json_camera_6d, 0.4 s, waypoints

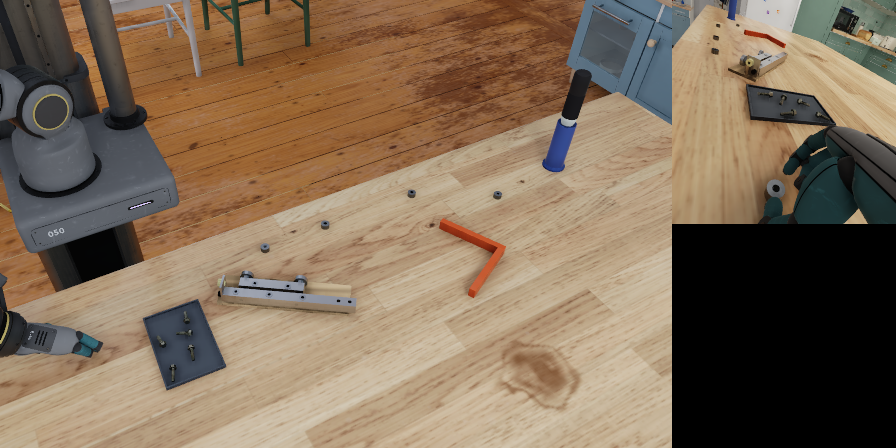R -410 196 993, 7 36 93, 98 14 -12, 16, tips 14 20 91, 14 59 92, 5 37 63. Base. Camera 846, 1 -72 -70
{"arm": {"position": [-0.410, 0.196, 0.993], "rotation": [0.176, -0.922, 0.345, 0.982, 0.141, -0.124], "gripper": 0.016, "thumb": [0.014, 0.020, 0.091], "index": [0.014, 0.059, 0.092], "middle": [0.005, 0.037, 0.063]}, "base": [0.000, 0.000, 0.000]}

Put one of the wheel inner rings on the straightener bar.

{"arm": {"position": [-0.409, 0.195, 1.000], "rotation": [0.146, -0.989, 0.019, 0.982, 0.142, -0.122], "gripper": 0.016, "thumb": [0.014, 0.019, 0.091], "index": [0.014, 0.059, 0.092], "middle": [0.005, 0.037, 0.063]}, "base": [0.000, 0.000, 0.000]}
